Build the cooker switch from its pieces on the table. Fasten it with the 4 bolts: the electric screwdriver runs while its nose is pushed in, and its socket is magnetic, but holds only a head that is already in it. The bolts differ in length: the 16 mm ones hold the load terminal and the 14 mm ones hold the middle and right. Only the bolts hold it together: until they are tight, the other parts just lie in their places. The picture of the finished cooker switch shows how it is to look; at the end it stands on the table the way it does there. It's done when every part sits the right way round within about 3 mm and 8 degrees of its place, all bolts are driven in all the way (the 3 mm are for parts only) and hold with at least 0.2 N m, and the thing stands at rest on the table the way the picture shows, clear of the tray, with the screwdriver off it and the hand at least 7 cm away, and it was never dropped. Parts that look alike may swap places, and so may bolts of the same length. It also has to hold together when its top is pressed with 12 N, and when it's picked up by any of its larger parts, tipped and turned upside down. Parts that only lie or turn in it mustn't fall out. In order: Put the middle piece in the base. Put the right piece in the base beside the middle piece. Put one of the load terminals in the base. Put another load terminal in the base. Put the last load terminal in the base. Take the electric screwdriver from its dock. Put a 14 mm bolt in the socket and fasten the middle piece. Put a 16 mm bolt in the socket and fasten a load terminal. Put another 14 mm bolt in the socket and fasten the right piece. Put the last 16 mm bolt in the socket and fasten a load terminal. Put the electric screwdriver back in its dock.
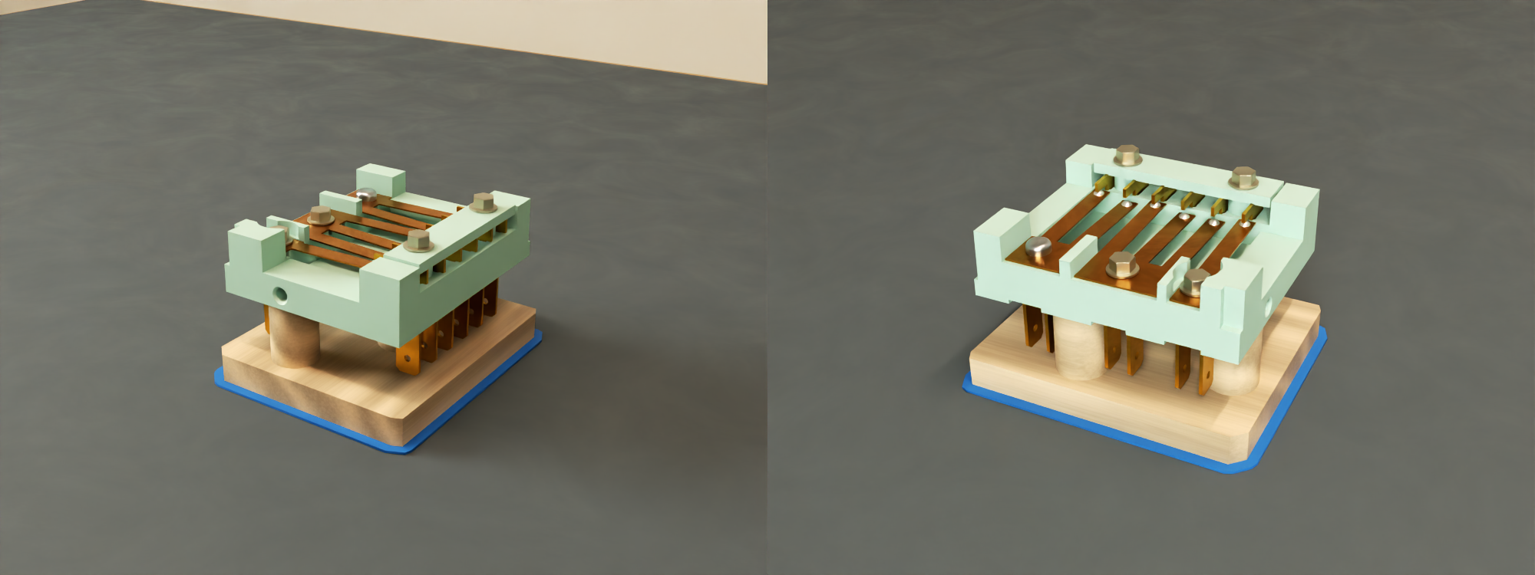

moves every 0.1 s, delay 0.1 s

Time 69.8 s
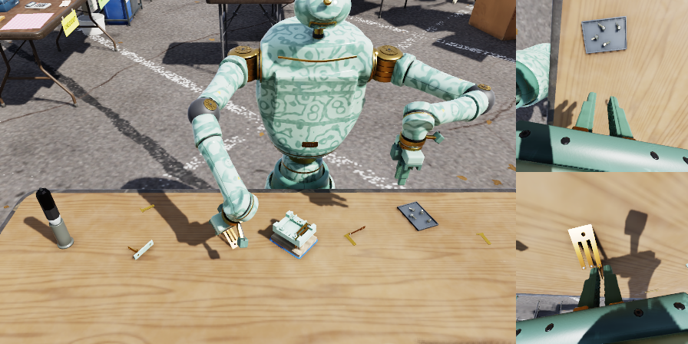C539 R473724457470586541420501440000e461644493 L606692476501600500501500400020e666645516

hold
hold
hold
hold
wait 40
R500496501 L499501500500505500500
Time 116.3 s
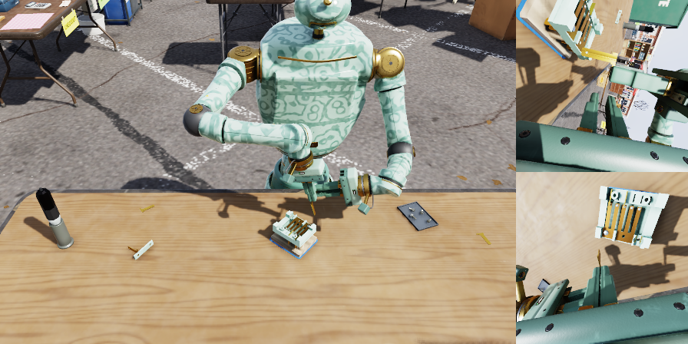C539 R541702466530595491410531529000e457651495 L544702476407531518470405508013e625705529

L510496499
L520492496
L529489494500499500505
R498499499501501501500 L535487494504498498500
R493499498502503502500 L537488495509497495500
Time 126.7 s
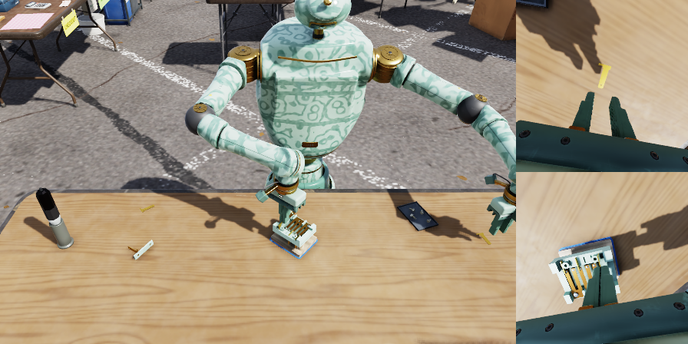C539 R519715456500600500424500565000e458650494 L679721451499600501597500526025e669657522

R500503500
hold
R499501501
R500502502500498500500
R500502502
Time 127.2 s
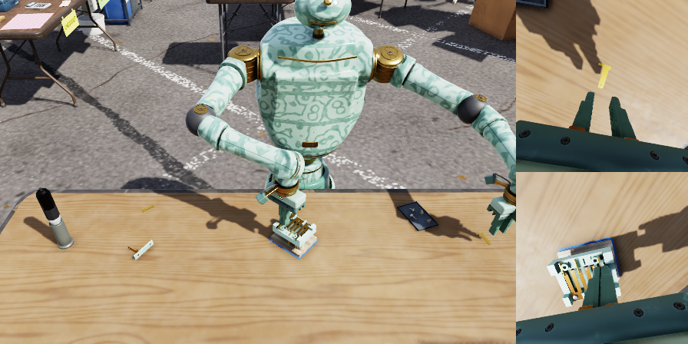C539 R519717456500600500424500564000e459651495 L679721451499600501597500526025e669657522

R500502501
R500502501
R500503501500501500500
R500503501
R501503501
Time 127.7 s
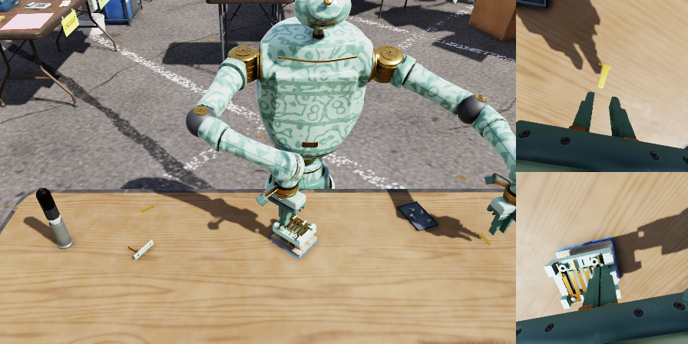C539 R520718456500600500424500565000e459652495 L679721451499600501597500526025e669657522

R501502501
R500502501
hold
R500500500
hold
hold
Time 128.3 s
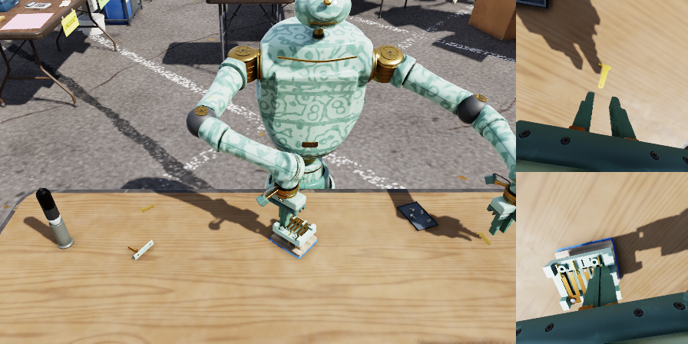C539 R520719456500600500424500565000e459652495 L679721451499600501597500526025e669657522

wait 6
R500500501500500500514
R500500501500500500507
hold
R500499500
hold
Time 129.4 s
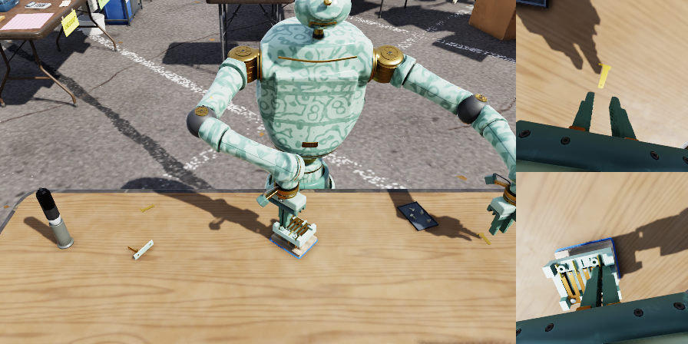C539 R520719456500600500424500565004e459652495 L679721451499600501597500526025e669657522

hold
R500498501
R500497501
R500492500
R500484500
R500474501
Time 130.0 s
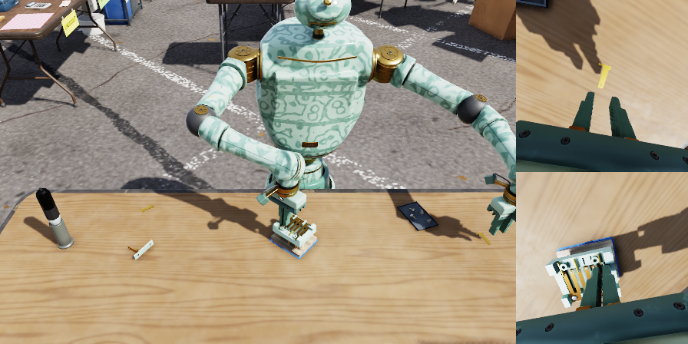C539 R520715456500600500424500565004e459650494 L679721451499600501597500526025e669657522

R500465501
R500464500
R500471500
R500481501
R500491501
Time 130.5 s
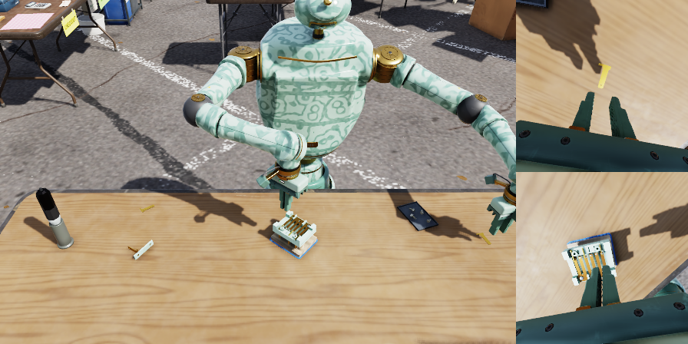C539 R520700456500600500424500565004e458641494 L679721451499600501597500526025e669657522

R500497501
hold
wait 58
L499502501500500500497
L499507503500501500507
L498514505500503500500
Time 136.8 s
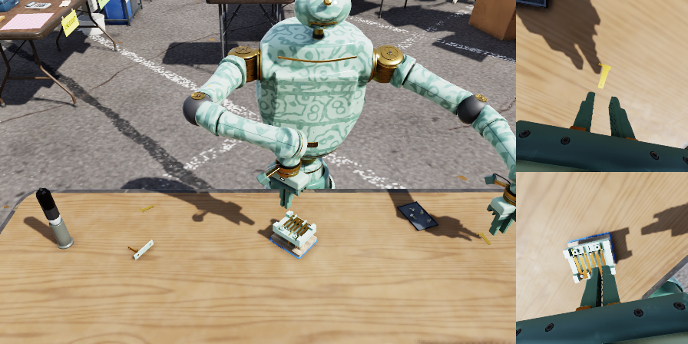C539 R520699456500600500424500565004e458641494 L679721451499600501597500526022e669657522

L498520507500504500500
L498521506500503500500
L500518504500502500500
L500512502500501500503
L500507500
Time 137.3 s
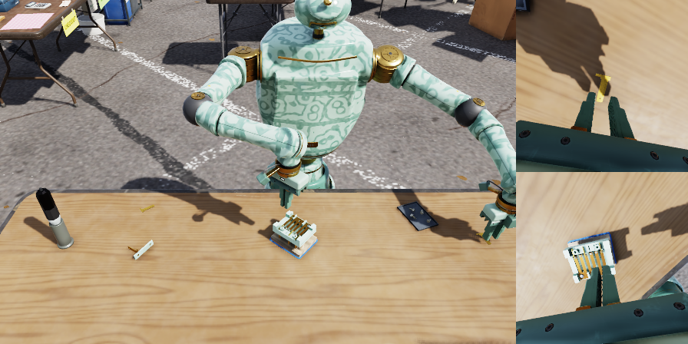C539 R520699456500600500424500565004e458641494 L678731453500600501598500521025e668661523

L499504500499500500495
L499503500
L500502500
L501502500
hold
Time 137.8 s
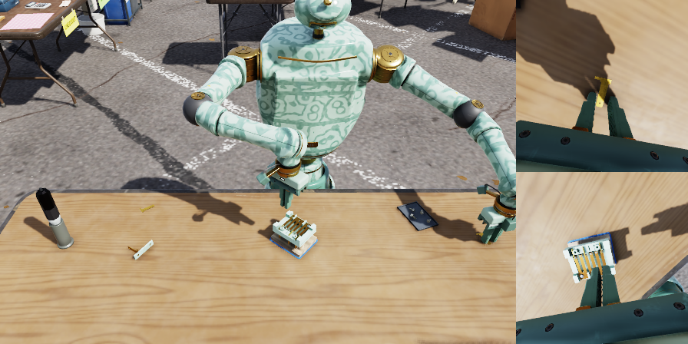C539 R520699456500600500424500565004e458641494 L678734453499600500598500521020e668662523

hold
hold
hold
hold
hold
hold
L499500501
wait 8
L500500501500500500480
hold
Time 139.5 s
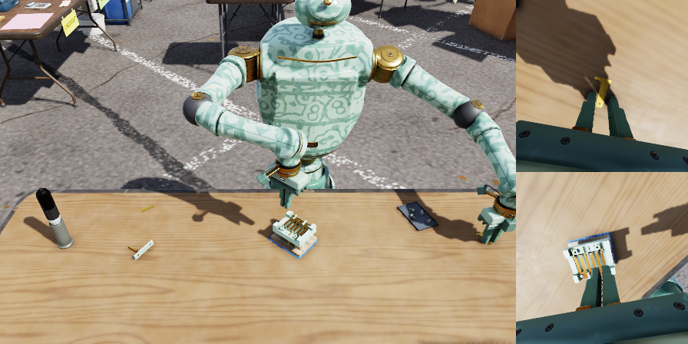C539 R520699456500600500424500565004e458641494 L678734453500600500598500521018e668662523

hold
hold
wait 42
R500499500500500500504
R501498500500501500500 L500496500
R503497499501503499500 L499490500
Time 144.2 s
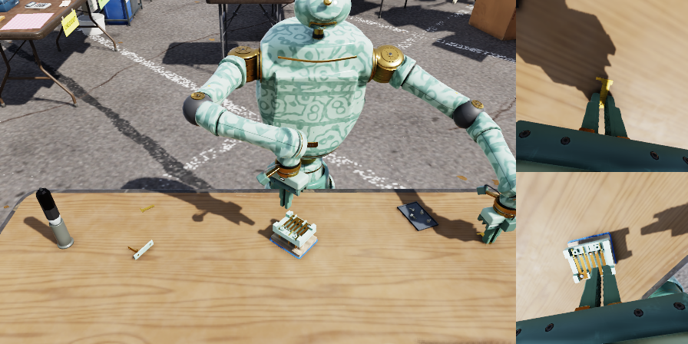C539 R520699456500600500424500565006e458641494 L678734453500600500598500521009e668662524

R507496499501505499500 L499482500
R510495499502507498500 L498478501500502500500
R512493498502509498500 L492477501498508501500
R513492496502511498503 L483480501495516501500
R517490495503512497500 L473485499491524500500
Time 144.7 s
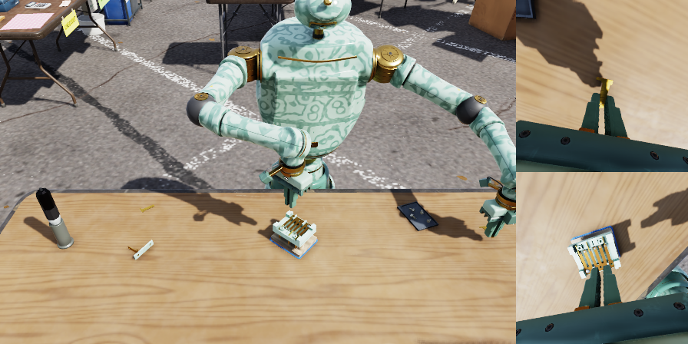C539 R525697455503600503432500574006e462641492 L676724453499600498599501513009e672658527

R520488495504514497500 L466490498489531499500
R521487495504515497500 L463492498488534497500
R520487494504515497500 L462492498487536496500
R520487495504515497500 L462492499486536495500
R521487495504514498500 L463492499486535493500
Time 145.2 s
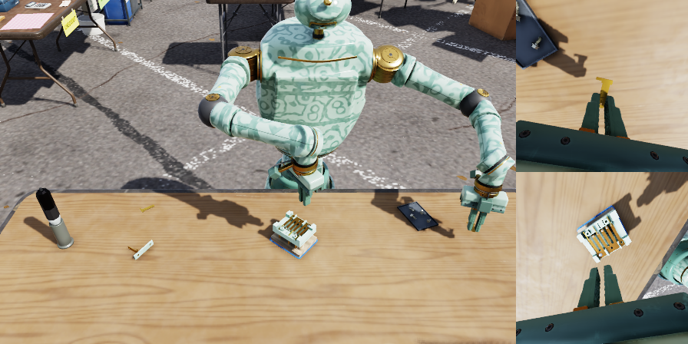C539 R535690452510599509454496589008e472640490 L657719452498597477589492455009e677658536

R522486494505514498506 L462491499486535491500
R521486493505515498503 L461491498486535489500
R520486493505515498500 L461491498486533488500e500500501
R520485494505515498500 L461491498485532486500
R520485494505514498500 L462491498485532485500
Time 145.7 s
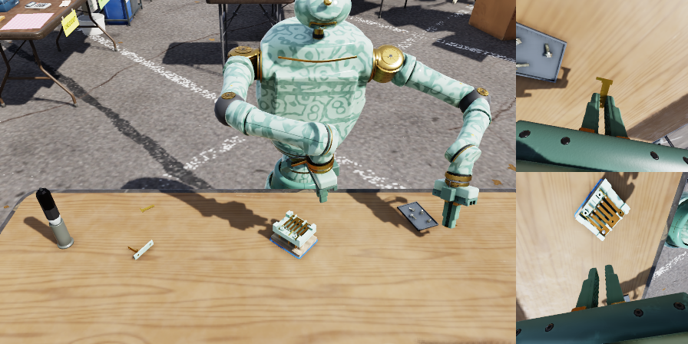C539 R546683448516597515479488597011e485637488 L637714451495589455542461418009e677659538

R519487494506514498500 L462492499485531484500
R519488495506514498500 L462492499485530482500
R519490497505513499504 L462492499484529480500
R517492497504511500500 L461491498484528478500
R515496497504509500497 L460490499484527478500
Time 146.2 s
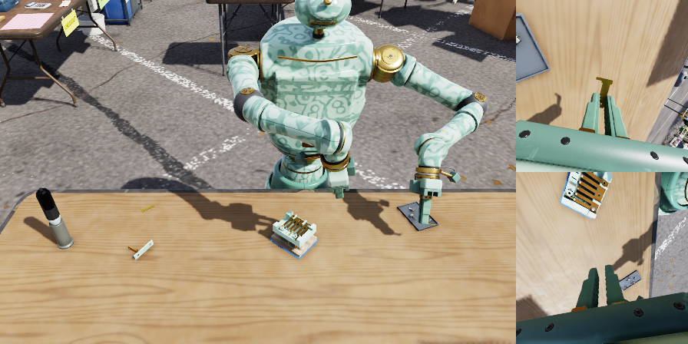C539 R556677446523595521503478598015e498634489 L617710450492576435478435427009e674664534

R513500498503507499500 L461490499484526477500
R510503500502505499500 L462490500483525475500
R507506501501503500500 L463490499483523474500
R505509501 L463490499483522473500
R504510501500501500500 L463490500483520472500
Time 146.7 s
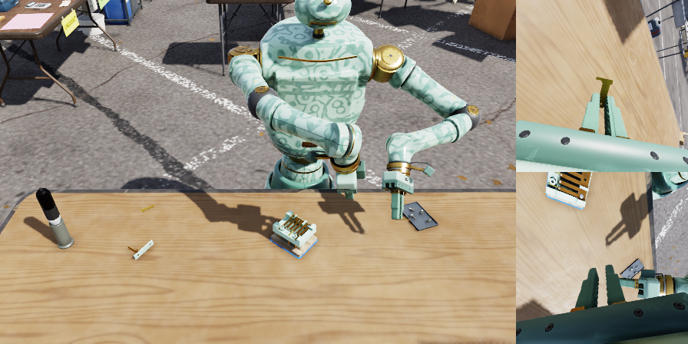C539 R562679445525594523513474596013e505635490 L597706449489558420424443469009e666670526

R503510502 L462490501483519471500e478508478
R502509503 L463489500483517471500
R502508503 L464489499483516470500
R501507502 L465490500484514471500
R501506502 L467491501485512473500
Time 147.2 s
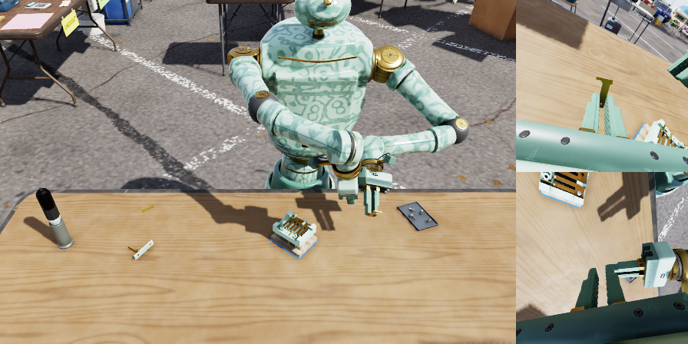C539 R564684446526594522513474596013e504638490 L577701449487538408401490510009e653674514

R501504502 L475493500488508479500
R501502501 L483495500492505486500
L492497500496503493500
R500500501
L500499501500500500500
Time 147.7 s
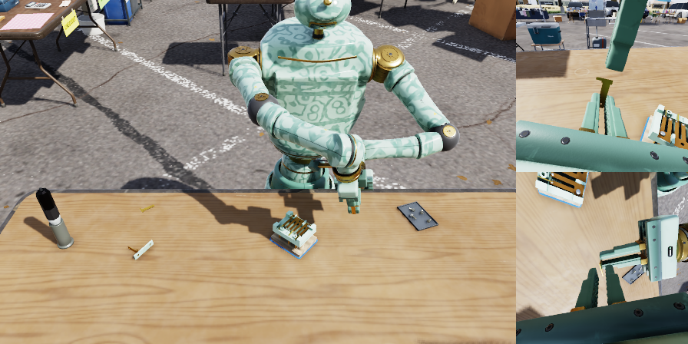C539 R564685447526594522513474596013e504639490 L568698449486527405404521520009e646674510

hold
hold
L500500500
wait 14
R500500500500500500497
R501501500500500500507
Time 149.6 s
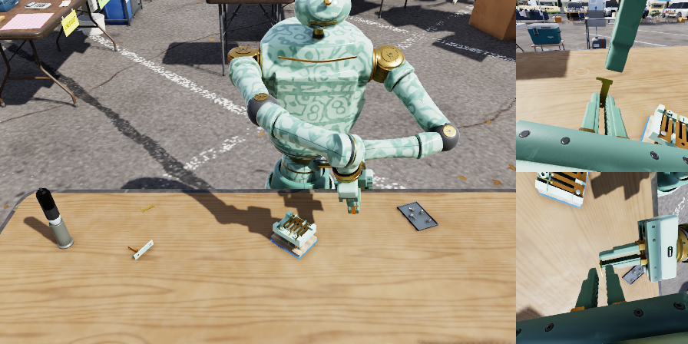C539 R564686447526594522513474596013e504639490 L568698448486527405404521520009e646675510

R503503500
R504506501
R504507501
R502506501
R501504501
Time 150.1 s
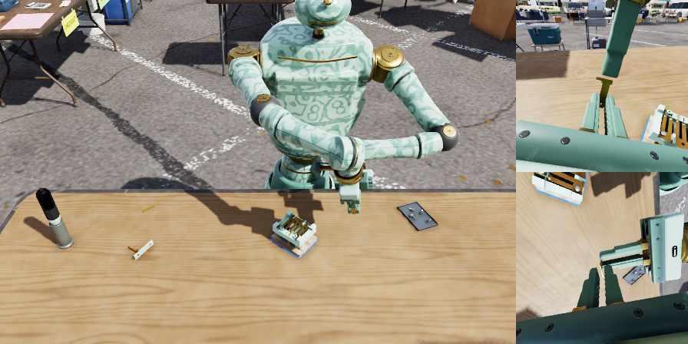C539 R565688446526594523513473596010e506641491 L568698448486527405404521520009e646675510

R501503501
R501502501
R501502502
R500502502
R500501501
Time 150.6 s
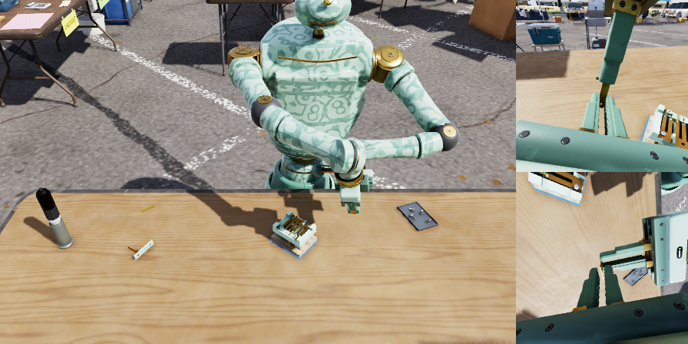C539 R566690447526594523513473595010e506642490 L568698448486527405404521520009e646675510

R500500501500500499500
hold
hold
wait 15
R500499500500500500490
hold
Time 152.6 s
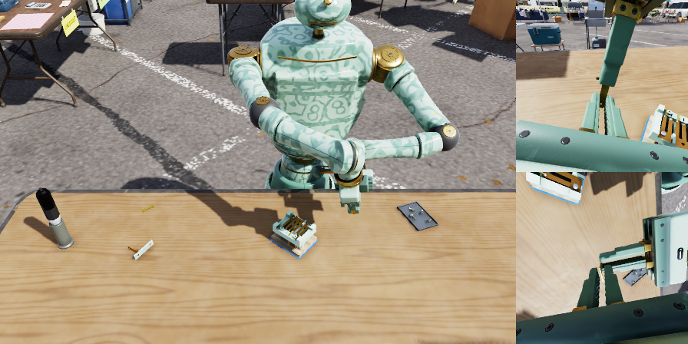C539 R566690447526594523513473595010e505642490 L568698448486527405404521520009e646675510

hold
hold
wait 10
L500499501500500500514
L500499501500500500513
hold
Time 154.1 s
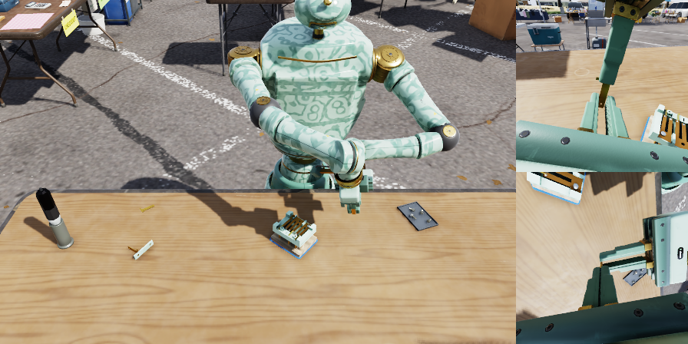C539 R566690447526594523513473595000e505642490 L568698449486527405404521520023e646675510

hold
L500499503
L501498508500499499500
L501495516501496498500e496505501
L501490523503494497500
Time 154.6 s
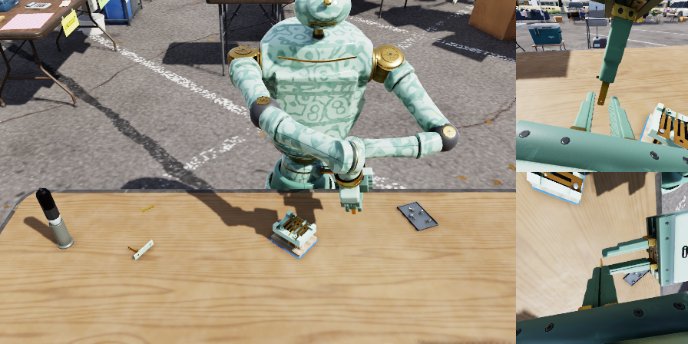C539 R566690447526594523513473595000e505642490 L568697452489528405404522518022e646676510

R499500500 L500485527504492497500
R497501500499498500500 L499482526504491497500
R490502501496493501500 L498482521503492497500
R479504501493486501500 L498487513502494497500
R466507502490479501500 L499493506
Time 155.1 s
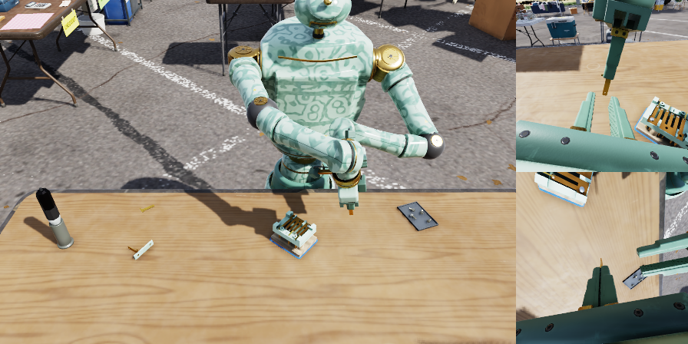C539 R562691447523595520503479598000e500642489 L568689463502534406404526508022e637686512

R454510504488472502500
R446510505487466504500 L500498501500499500500
R445508503488465505500 L500499501
R448508501489466506500
R451509501491467507500e463497506
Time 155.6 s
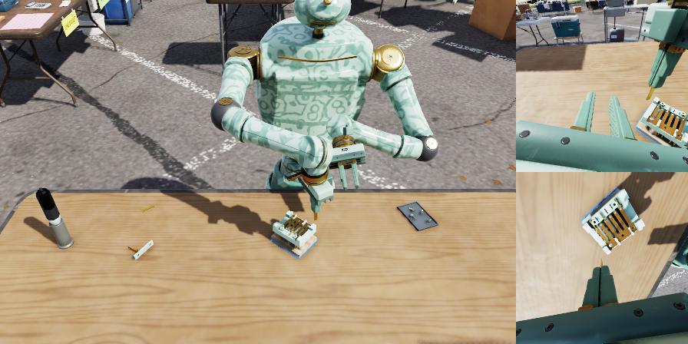C539 R535697448509599507449499586000e474642490 L568689464503535406404527506022e635687513

R458512502493471507500
R470515503496480505500
R483515502498489503500
R492513501499495502500
R498509500
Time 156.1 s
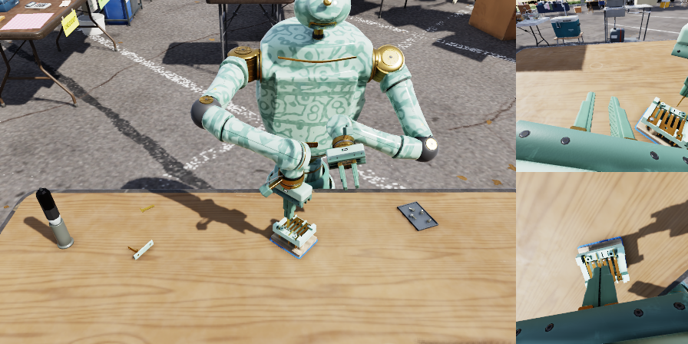C539 R522704449500600501424500565000e464643492 L568689464504535406404527506022e635688512

R500504500
hold
hold
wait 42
R500501500
R501503500
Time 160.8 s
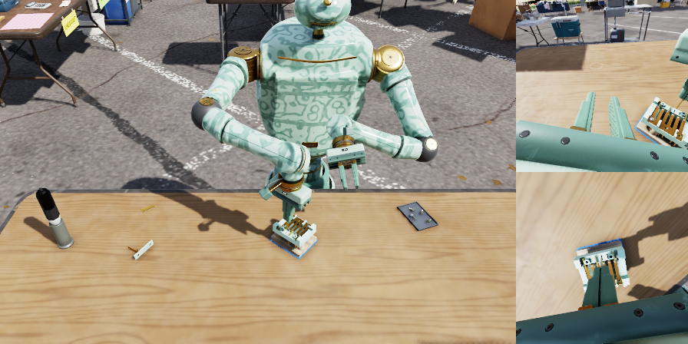C539 R521705449500600501424499565000e464644492 L568689464504535406404527506022e635688512

R501503500
R500502501
R500502501
R500503501
hold
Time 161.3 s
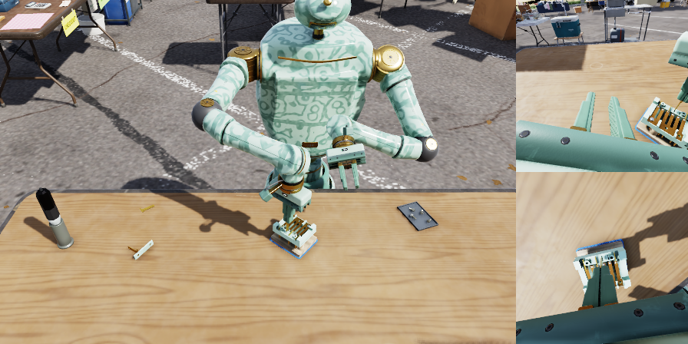C539 R522707449500600501424499565000e464645492 L568689464504535406404527506022e635688512

R500502500
R500502500
R500502501
R499501501
R499501500
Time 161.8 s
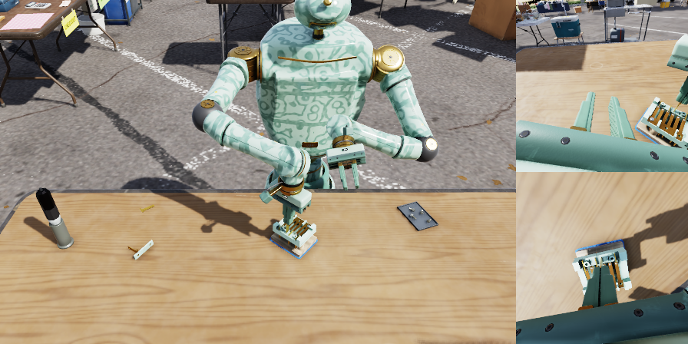C539 R522708449500600501424499565000e464646492 L568689464504535406404527506022e635688512

R500502500
hold
R500501501
R500502501
R500504500
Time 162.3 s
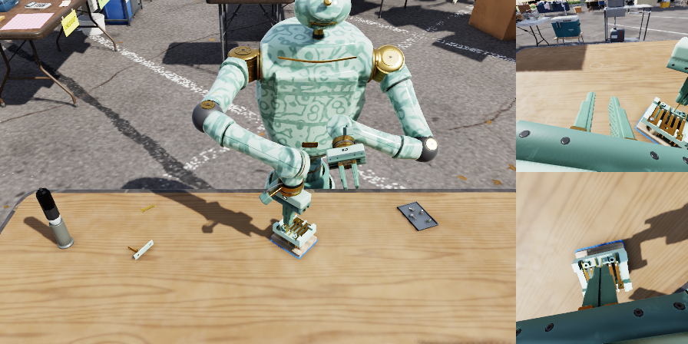C539 R522709449500600501424499565000e464646492 L568689464504535406404527506022e635688512

R500504500
R499504501
R499504501
R500504501
R500504500
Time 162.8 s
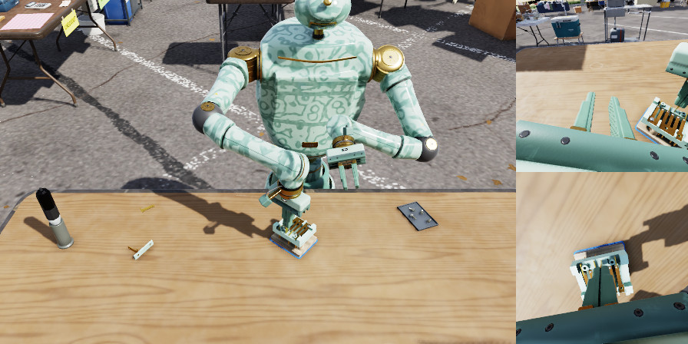C539 R521712449500600501424499565000e464648492 L568689464504535406404527506022e635688512

R500505500
R500505500
R500505500
R500505501
R500504501
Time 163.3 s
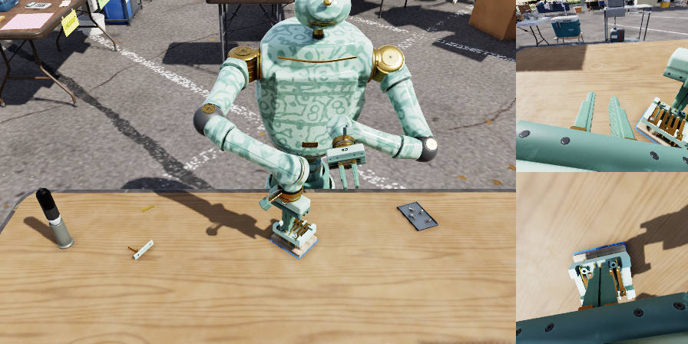C539 R522715449500600501424499565000e465649492 L568689464504535406404527506022e635688512

R500504501
R500503501
R500503500
R500503500
R500503501
